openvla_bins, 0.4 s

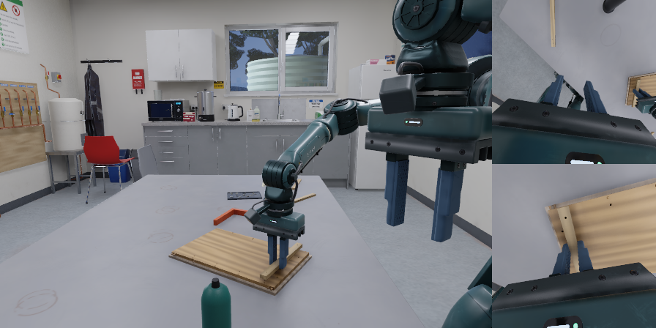R 75 228 748, 1 98 19, -83 -10 54, 15. L 185 61 344, 1 98 19, -53 -15 84, 40. Base. Camera 404, -1 -98 -19

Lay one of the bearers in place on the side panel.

127 133 130 128 128 128 0 128 128 128 128 128 128 93 128 128 128
